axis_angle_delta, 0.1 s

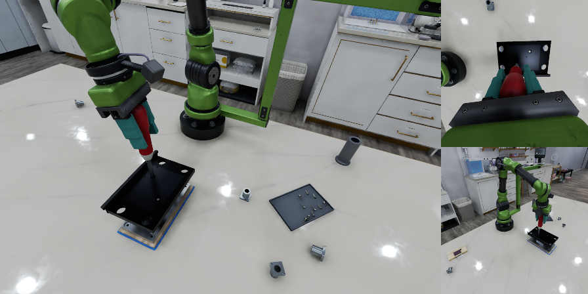R 344 36 216, -5 24 -97, 99 17 -1, 38. Camera 607 294 500, -70 -25 -67, -38 92 6

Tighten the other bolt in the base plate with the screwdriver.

position: 0.0 0.0 -0.5; rotation: -0.84 -0.18 0.51 0.1; gripper: 0.0
